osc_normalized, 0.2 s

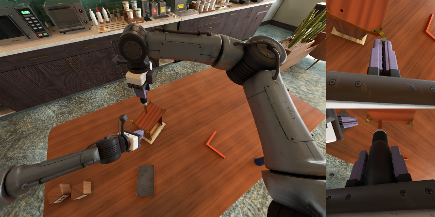R 535 -104 455, 1 1 -100, 73 -69 0, 34. L 470 -30 246, 34 -68 -65, -74 -62 26, 3. Base. Head -27 54. Camera 225 -33 761, 52 -27 -81, -45 -89 0

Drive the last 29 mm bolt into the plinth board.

[0.000, 0.000, 0.000, 0.000, 0.000, 0.000, 1.00, 0.209, -0.032, 0.081, -0.117, -0.389, -0.056, 0.88, 0.000, 0.000, 0.000, 0.000, 0.000]
